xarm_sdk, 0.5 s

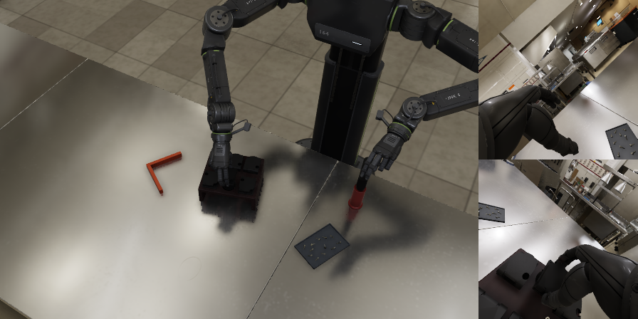R 642 -135 123, -5 14 -99, 95 31 0, 54, tips 13 9 105, 19 75 106, 6 76 105, -9 36 47, -18 35 43. L 545 273 288, 49 -7 -87, -86 12 -50, 69, tips 13 2 105, 20 -80 105, 6 -80 106, -8 -34 56, -18 -33 50. Base. Camera 1447 382 1326, -56 -33 -76, -50 86 0
right.set_servo_cartesian([642.5, -134.9, 123.4, -179.8, -8.3, 107.9])
right.set_gripper_position(574)
right.move_thumb(12.9, 8.7, 105.2)
right.move_index(19.5, 75.4, 105.8)
right.move_middle(5.9, 76.0, 105.0)
right.move_ring(-8.9, 36.1, 46.9)
right.move_little(-17.9, 34.8, 42.6)
left.set_servo_cartesian([544.8, 272.7, 287.9, -150.2, -0.2, -98.0])
left.set_gripper_position(723)
left.move_thumb(12.6, 1.5, 104.6)
left.move_index(20.2, -79.8, 105.4)
left.move_middle(5.7, -79.6, 105.6)
left.move_ring(-8.2, -34.0, 55.5)
left.move_little(-18.2, -32.6, 50.0)
base.move(0.0, 0.0, 0.0)

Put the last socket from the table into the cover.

right.set_servo_cartesian([643.6, -139.0, 121.2, -179.9, -7.6, 107.9])
right.set_gripper_position(416)
right.move_thumb(13.9, 20.6, 103.2)
right.move_index(19.0, 67.6, 106.0)
right.move_middle(6.3, 70.9, 104.3)
right.move_ring(-9.1, 36.4, 46.5)
right.move_little(-17.6, 34.2, 42.9)
left.set_servo_cartesian([544.8, 273.0, 287.8, -150.2, -0.2, -98.0])
left.set_gripper_position(728)
left.move_thumb(12.5, 1.4, 104.6)
left.move_index(20.1, -80.1, 105.4)
left.move_ring(-8.2, -34.1, 54.9)
left.move_little(-18.0, -32.6, 49.4)
base.move(0.0, 0.2, 0.0)
